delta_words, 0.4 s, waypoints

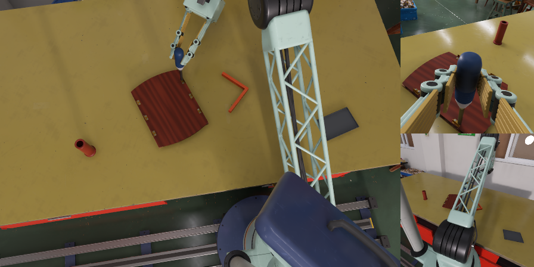R -81 1033 623, -45 50 -74, -86 -1 52, 35. Base. Camera 1235, -1 95 30, 100 1 0

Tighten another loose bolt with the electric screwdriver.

R left 1 away 2 tipaway 0 close 9
